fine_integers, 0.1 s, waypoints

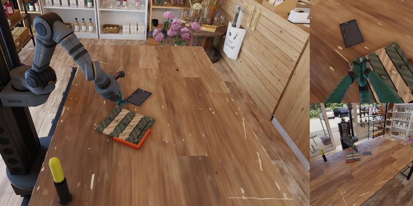R 561 -118 68, 37 39 -84, 92 -23 31, 9. Base. Camera 624 -1090 802, 9 80 -60, 100 -6 6
56129,-11779,6774,-22611,-19141,-8630,939,0,0,0

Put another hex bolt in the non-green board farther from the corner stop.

54644,-15096,6872,-20076,-21376,-11385,818,-2,71,0
